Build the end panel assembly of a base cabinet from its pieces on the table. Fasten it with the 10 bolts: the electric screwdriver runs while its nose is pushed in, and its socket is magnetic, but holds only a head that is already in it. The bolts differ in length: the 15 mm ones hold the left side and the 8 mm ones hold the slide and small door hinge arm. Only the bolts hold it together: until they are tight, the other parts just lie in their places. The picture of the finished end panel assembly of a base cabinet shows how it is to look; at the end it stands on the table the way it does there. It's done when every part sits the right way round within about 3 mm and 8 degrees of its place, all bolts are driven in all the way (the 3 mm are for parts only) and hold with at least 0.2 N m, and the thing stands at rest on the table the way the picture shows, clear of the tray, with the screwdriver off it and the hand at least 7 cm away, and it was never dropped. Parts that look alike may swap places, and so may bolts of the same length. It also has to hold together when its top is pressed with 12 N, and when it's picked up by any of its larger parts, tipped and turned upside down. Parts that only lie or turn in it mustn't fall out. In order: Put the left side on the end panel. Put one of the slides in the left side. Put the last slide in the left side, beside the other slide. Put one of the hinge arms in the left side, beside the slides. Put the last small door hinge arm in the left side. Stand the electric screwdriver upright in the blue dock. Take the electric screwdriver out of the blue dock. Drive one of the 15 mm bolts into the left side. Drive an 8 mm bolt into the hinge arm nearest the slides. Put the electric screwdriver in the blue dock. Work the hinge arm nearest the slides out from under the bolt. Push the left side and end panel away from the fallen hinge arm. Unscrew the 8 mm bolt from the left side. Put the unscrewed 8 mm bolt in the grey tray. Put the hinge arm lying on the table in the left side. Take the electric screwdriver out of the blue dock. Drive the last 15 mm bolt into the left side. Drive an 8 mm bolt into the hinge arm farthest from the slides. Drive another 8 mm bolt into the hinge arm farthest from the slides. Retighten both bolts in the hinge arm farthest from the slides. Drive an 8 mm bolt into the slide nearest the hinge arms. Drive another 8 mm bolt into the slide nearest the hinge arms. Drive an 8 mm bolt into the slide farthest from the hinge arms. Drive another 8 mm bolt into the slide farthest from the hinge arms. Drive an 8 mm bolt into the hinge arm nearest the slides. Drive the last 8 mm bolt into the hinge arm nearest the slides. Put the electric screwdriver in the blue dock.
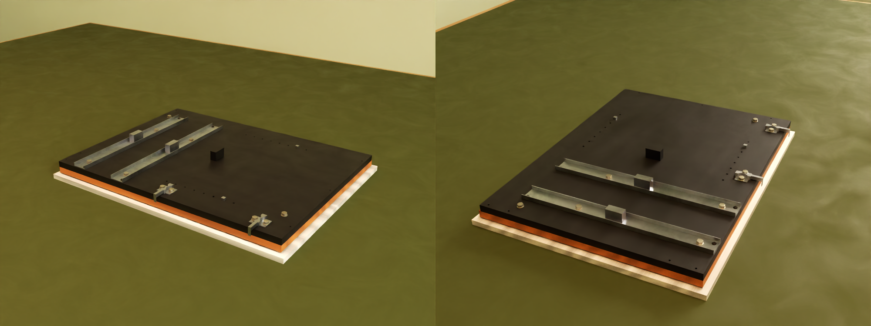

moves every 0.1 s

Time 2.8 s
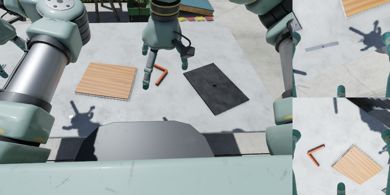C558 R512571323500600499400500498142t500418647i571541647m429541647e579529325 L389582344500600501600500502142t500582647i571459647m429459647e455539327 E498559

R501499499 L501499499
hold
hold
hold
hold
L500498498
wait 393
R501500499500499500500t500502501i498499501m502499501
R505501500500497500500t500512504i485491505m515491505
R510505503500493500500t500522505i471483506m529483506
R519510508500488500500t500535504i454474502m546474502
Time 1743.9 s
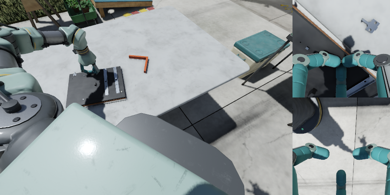C558 R619586269500600500600500493043t500470633i526515633m475514633e636522200 L418647387499600499511501599005t500511633i509495633m491494633e391558329 E530559

L500499499500541500500
L500498499500541499500
L500498499500540499500
L500498499500538499500
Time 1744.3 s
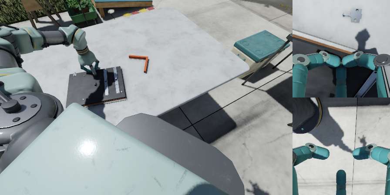C558 R619586269500600500600500493043t500470633i526515633m475514633e636522200 L418647387499600500552501586005t500511633i509495633m491494633e391558329 E530559

L500498499500528500500
L500498499501517500500
hold
hold
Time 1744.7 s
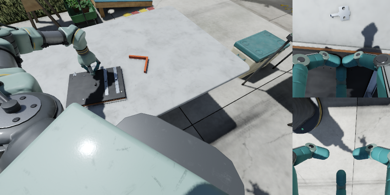C558 R619586269500600500600500493043t500470633i526515633m475514633e636522200 L418647387499600500567500574005t500511633i509495633m491494633e391558329 E530559

L500499499500501500500
hold
hold
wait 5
Lt500496500i496502500m504502500
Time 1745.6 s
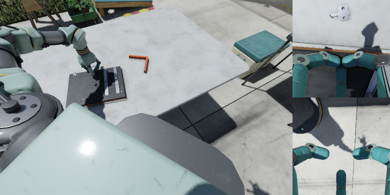C558 R619586269500600500600500493043t500470633i526515633m475514633e636522200 L418647387499600500568500574005t500511633i509495633m491494633e391558329 E530559

Lt500495500i495502500m504503500
Lt500495500i495502500m505503500
Lt500499499i498501498m502501498
Lt500498497i496502496m504502496
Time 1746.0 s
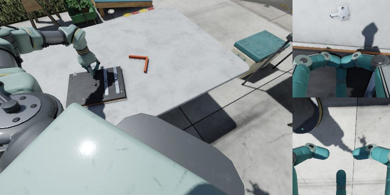C558 R619586269500600500600500493043t500470633i526515633m475514633e636522201 L418647387499600500568500574000t500508633i507496633m493496633e391558330 E530559

L500499499i496503495m505503495
hold
Lt500497498
Lm504502497
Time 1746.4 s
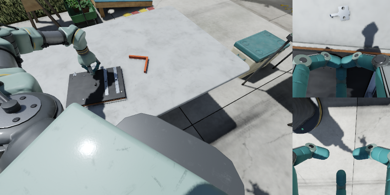C558 R619586269500600500600500493043t500470633i526515633m475514633e636522200 L419647387499600500568500574000t500508632i507496632m493496632e391558329 E530559

hold
hold
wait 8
L500498498
hold
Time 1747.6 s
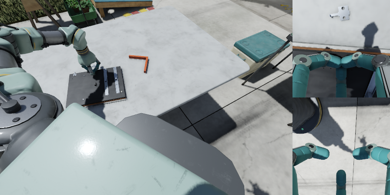C558 R619586269500600500600500493043t500470633i526515633m475514633e636522200 L419647387499600500568500574000t500508632i507496632m493496632e391558329 E530559

hold
hold
hold
L500498499
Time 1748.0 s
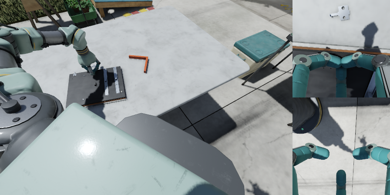C558 R619586269500600500600500493043t500470633i526515633m475514633e636522200 L418647387499600500568500574000t500508632i507496632m493496632e391558329 E530559

L500498499500497500500
L500498499500485500500
L500498499500471500500
L500498499500459500500
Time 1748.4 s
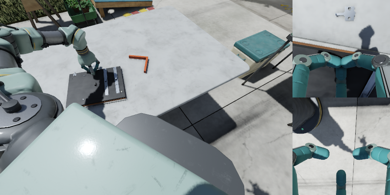C558 R619586269500600500600500493043t500470633i526515633m475514633e636522200 L418647387500600500555500584000t500508632i507496632m493496632e391558329 E530559

L500498499500452500500
L500498499500450500500
L500498499500449500500
L500498499500449501500
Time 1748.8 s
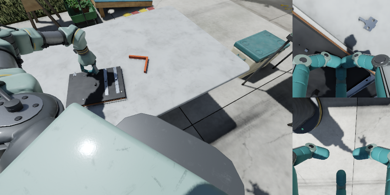C558 R619586269500600500600500493043t500470633i526515633m475514633e636522200 L419647387500600499506501600000t500508632i507496632m493496632e391558329 E530559

L500498498500449501500
L500498499500449501500
L500498499501449500500
L500498499501449500500
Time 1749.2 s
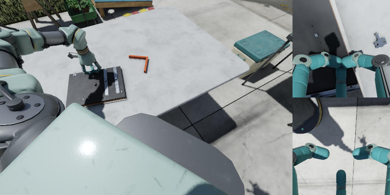C558 R619586269500600500600500493043t500470633i526515633m475514633e636522200 L419647386499600499454500589000t500508632i507496632m493496632e391559329 E530559

L500498499501451500500
L500498499500463500500
Lm504503497
hold
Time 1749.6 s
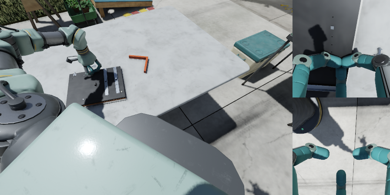C558 R619586269500600500600500493043t500470633i526515633m475514633e636522200 L419647386499600499425500566000t500508632i507496632m493496632e391559329 E530559

hold
hold
hold
hold
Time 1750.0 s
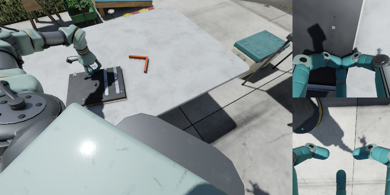C558 R619586269500600500600500493043t500470633i526515633m475514633e636522200 L419647386499600499424500565000t500508632i507496632m493496632e391560329 E530559

L500498499500499500500
L500498499500497500500
L500498499500496500500
hold
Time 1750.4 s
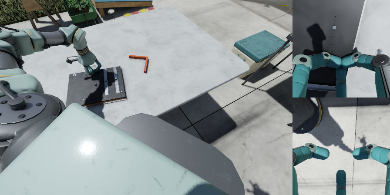C558 R619586269500600500600500493043t500470633i526515633m475514633e636522200 L419647386499600499422500563000t500508632i507496632m493496632e391560329 E530559

hold
hold
hold
hold
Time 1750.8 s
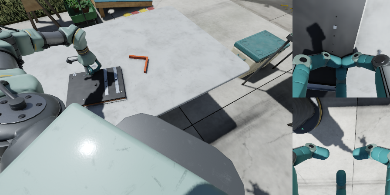C558 R619586269500600500600500493043t500470633i526515633m475514633e636522200 L419647386499600499422500562000t500508632i507496632m493496632e391560329 E530559

hold
Lt500498499i497502498m503502498e498529491
Lt500499499i499501499m501501499
Lt500501500i501500500m499500500
Lt500502500i502499500m498499500
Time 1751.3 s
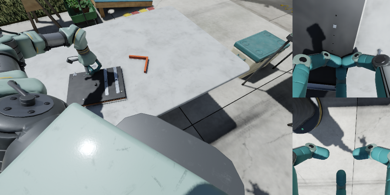C558 R619586269500600500600500493043t500470633i526515633m475514633e636522200 L419647387499600499422500563001t500509633i508496633m493496632e391564328 E530559

Lt500502500
Li501499500
Li501499500m499499500
Lm499499500
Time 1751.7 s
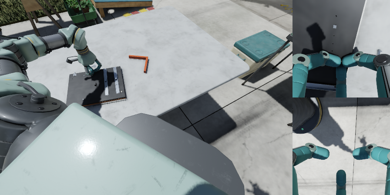C558 R619586269500600500600500493043t500470633i526515633m475514633e636522200 L419647387499600499422500562004t500511633i509495633m491495632e390567326 E530559

L500499498
hold
hold
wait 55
Lt500506500i505497500m495497500
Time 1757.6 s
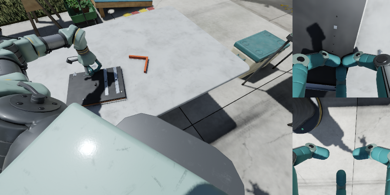C558 R619586269500600500600500493043t500470633i526515633m475514633e636522200 L419647386499600499422500562006t500511633i510495633m491494633e390567326 E530559

hold
Li504497500
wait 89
Lt500499500i499500500m501501500
hold
hold
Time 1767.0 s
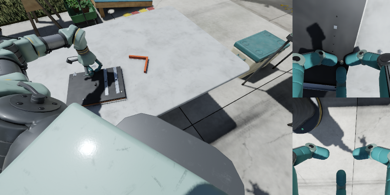C558 R619586269500600500600500493043t500470633i526515633m475514633e636522200 L419647386499600499422500562016t500516633i514492633m486492633e390567326 E530559

L500498499500505500500
L500498499500512500500
L500498499500526500500
L500498499500540500500
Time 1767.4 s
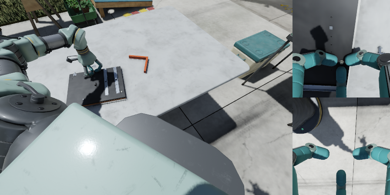C558 R619586269500600500600500493043t500470633i526515633m475514633e636522200 L419647386499600499428500570015t500516633i514492633m487492633e390566326 E530559

L500498499500553500500
L500498499500561499500
L500499499500566499500
L500499499500568499500
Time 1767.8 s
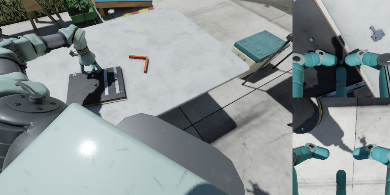C558 R619586269500600500600500493043t500470633i526515633m475514633e636522200 L419647387499600499487501599015t500516633i514492633m487492633e390566327 E530559

L500499498500569499500
L500499498500569499500
L500498499500569499500
L500498499500569500500
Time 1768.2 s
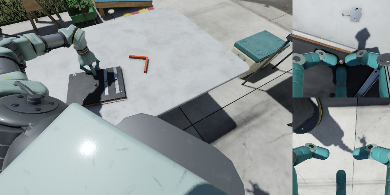C558 R619586269500600500600500493043t500470633i526515633m475514633e636522200 L419647387500600499556501583015t500516633i514492633m487492633e390565327 E530559

L500498499501569500500
L500498499500569499500
L500499499500569499500
L500499499500569499500
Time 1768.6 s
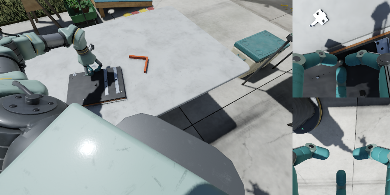C558 R619586269500600500600500493043t500470633i526515633m475514633e636522200 L419647387500600499597500526015t500516633i514492633m487492633e390564327 E530559

L500499499500569500500
L500498499500569500500
L500498499500569500500
L500498499500569499500
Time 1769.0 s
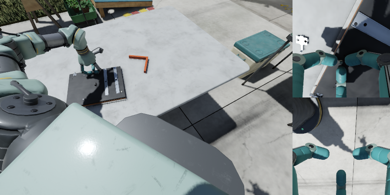C558 R619586269500600500600500493043t500470633i526515633m475514633e636522200 L419647387500600499593500464015t500516633i514492633m487492633e390564327 E530559

L500498500500568499500
L500499499500565499500
L500499499500556500500
L500499499500544500500
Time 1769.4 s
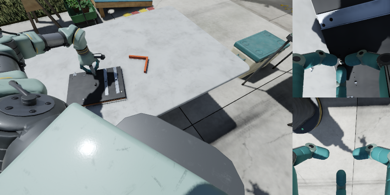C558 R619586269500600500600500493043t500470633i526515633m475514633e636522200 L419647387501600499550499413015t500516633i514492633m487492633e390563328 E530559

L500498499500529500500
hold
hold
hold
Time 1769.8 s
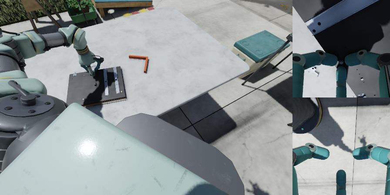C558 R619586269500600500600500493043t500470633i526515633m475514633e636522200 L419647387500600499527499404015t500516633i514492633m487492633e390563328 E530559

hold
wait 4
Lt500495500i496503500m504502500
hold
Li496503500m504502500
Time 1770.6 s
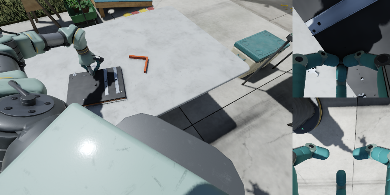C558 R619586269500600500600500493043t500470633i526515633m475514633e636522200 L419647387500600499527499404008t500512633i511494633m489494633e390563328 E530559

Lt500495500i495503500m504503500
Li495502500m504503500
Lt500495500i495502500m504503500
Lt500500499i499501500m503501500
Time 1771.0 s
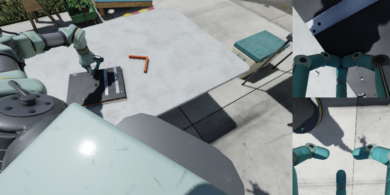C558 R619586269500600500600500493043t500470633i526515633m475514633e636522201 L419647387500600499527499404001t500508633i507495634m492496634e390563328 E530559

Lt500498498i497502497m503501497
L500500499t500497497i495504495m505502495
Li495503496
Lm504502497
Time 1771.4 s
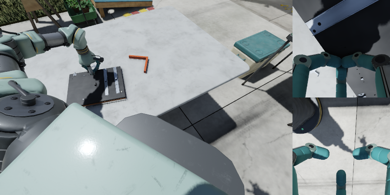C558 R619586269500600500600500493043t500470633i526515633m475514633e636522200 L419647387500600499527499404001t500509632i507496633m493496632e390563328 E530559

hold
hold
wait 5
Lm503502498
hold
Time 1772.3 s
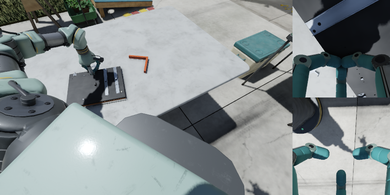C558 R619586269500600500600500493043t500470633i526515633m475514633e636522200 L419647387500600499527499404001t500509632i507496633m493496632e390563328 E530559

hold
L500500498500499500500
L500500498500492500500
L500500498500483500500
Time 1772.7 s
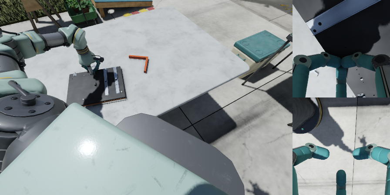C558 R619586269500600500600500493043t500470633i526515633m475514633e636522200 L419647387500600499530499405001t500508632i507495633m493496632e390563328 E530559

L500500498500466500500
L499500498500452500500
L499500498500439501500m503503498
L499500498500433501500
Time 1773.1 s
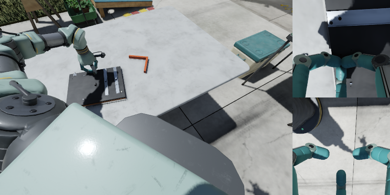C558 R619586269500600500600500493043t500470633i526515633m475514633e636522200 L419647387500600499570499429001t500508632i508496633m492496632e390563328 E530559

L500500499500429501500
L500500499500427501500
L500500499500427500500
L500499498500427500500
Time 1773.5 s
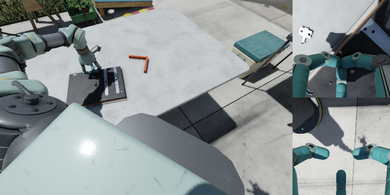C558 R619586269500600500600500493043t500470633i526515633m475514633e636522200 L419647387500600499600500495001t500508632i508496633m492496632e390564327 E530559

L500499498500427501500m503502498
L500499499500426501500i495502496
L500499499500427501500
L500499499501427501500
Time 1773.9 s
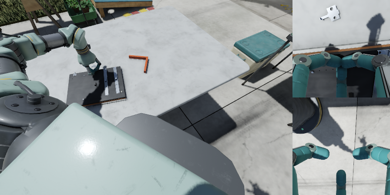C558 R619586269500600500600500493043t500470633i526515633m475514633e636522200 L418647387500600499575501566001t500508632i507496633m492496632e390565327 E530559

L500499499501427501500t500497498
L500500499501427501500
L500500499500427500500
L500499498500427500500i496502497
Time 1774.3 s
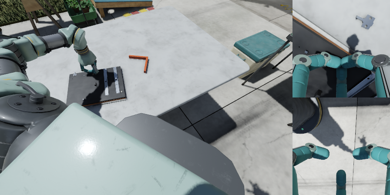C558 R619586269500600500600500493043t500470633i526515633m475514633e636522201 L419647387499600499519501598000t500508632i507496632m492496632e390566327 E530559

L500499498500427500500t500496498e501501501
L500500499500427501500
L500500499500428501500i496502498
L500500499500428501500
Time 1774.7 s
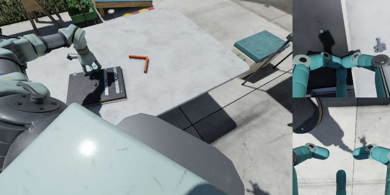C558 R619586269500600500600500493043t500470633i526515633m475514633e636522201 L419647387499600499439501579000t500508632i507496632m492496632e390566327 E530559

L500500499500428501500
L500500499500427501500t500496497
L500500498500427501500
L500500498501427500500
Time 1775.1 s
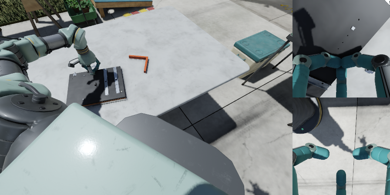C558 R619586269500600500600500493043t500470633i526515633m475514633e636522201 L419647387499600498403500525000t500508632i507496632m492496632e390567326 E530559

L500500499501427500500
L500500499501428500500m504501498
L500500499500429500500
L500500499500434500500
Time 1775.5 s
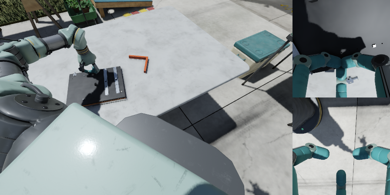C558 R619586269500600500600500493043t500470633i526515633m475514633e636522201 L419647387500600499417499444000t500508632i507496632m492496632e390568326 E530559

L500500499500446500500
L500500499500460501500
L500500499500476501500
L500500499500487500500
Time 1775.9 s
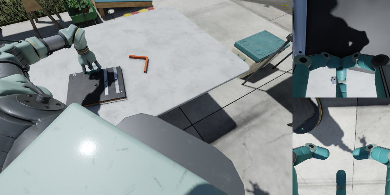C558 R619586269500600500600500493043t500470633i526515633m475514633e636522201 L419647387500600499447499415000t500508632i507496632m492496632e390570326 E530559

hold
hold
Lm503502499
Li496502498
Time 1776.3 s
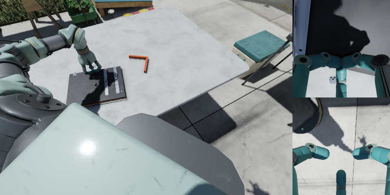C558 R619586269500600500600500493043t500470633i526515633m475514633e636522201 L419647387500600499450499413000t500508632i507496632m492496633e390570326 E530559

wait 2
Lt500497498i497501498
Lt500499499i499500499m501501499
Lt500501500i501500500m499500500
Lt500502500i502499500m498499500
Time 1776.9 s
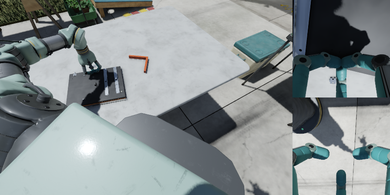C558 R619586269500600500600500493043t500470633i526515633m475514633e636522201 L419647387500600499450499413001t500508632i507496632m492496632e390570326 E530559

Lt500504500i503498500m497498500
L499499499t500505500i505497500m495497500
Lt500506501i506497501m494496501
hold
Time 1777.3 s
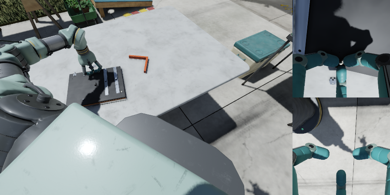C558 R619586269500600500600500493043t500470633i526515633m475514633e636522200 L419647387500600499450499414012t500514632i512493632m487493632e390570325 E530559

Lm498499500
hold
L500498499500502500500
L500498499500507500500
L500498499500516500500
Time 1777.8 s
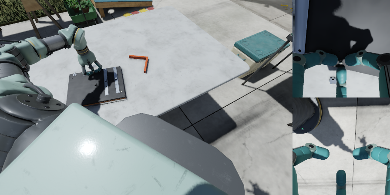C558 R619586269500600500600500493043t500470633i526515633m475514633e636522200 L419647387500600499448499415015t500515633i514492633m486492632e390570325 E530559

L501499499500532500500
L501499499500547500500
L501499499500559500500
L500499499500566500500
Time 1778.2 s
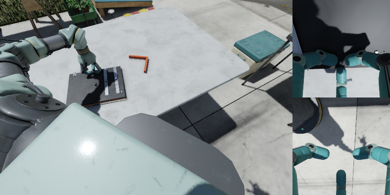C558 R619586269500600500600500493043t500470633i526515633m475514633e636522200 L419647387500600498419499441015t500515633i514492633m486492632e390569326 E530559

L500498499500570499500
L500499499500571499500
L500498499500572499500
L500499499500572499500
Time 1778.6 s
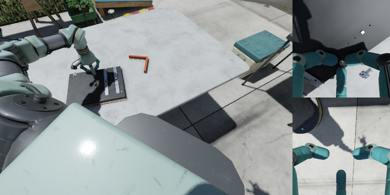C558 R619586269500600500600500493043t500470633i526515633m475514633e636522200 L419647387500600498401500510015t500515633i514492633m486492632e390568326 E530559

L500498499500572500500
L500498498500572500500
L500498498500572500500
L500498498500572499500
